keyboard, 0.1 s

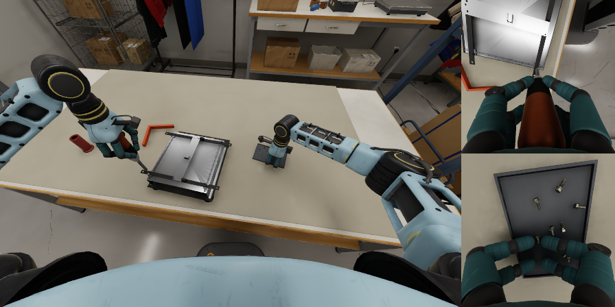R 201 612 387, 1 100 0, 45 0 89, 7, tips 19 -12 108, 19 11 108, -19 12 109, -19 -11 109. L -306 374 269, 1 100 -2, 0 -2 -100, 11, tips 20 14 130, 19 -13 130, -19 -4 129, -19 6 130. Base. Head 0 55. Camera 607, 0 82 57, 100 0 0

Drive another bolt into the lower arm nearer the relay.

R> f1 L> d14 r5 w3 x11
